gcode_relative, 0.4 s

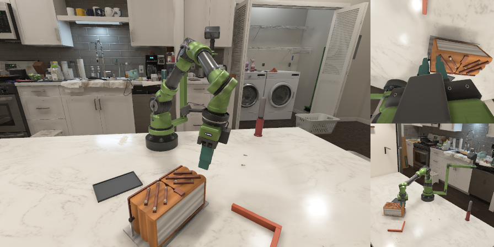R 400 -214 146, -14 -4 -99, 31 -95 0, 20. Camera 634 -599 417, -59 74 -33, 78 62 0

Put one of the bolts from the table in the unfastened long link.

G91 G1 X4.3 Y40.9 Z0.6 A-2.4 B8.3 C-23.7 S19.9
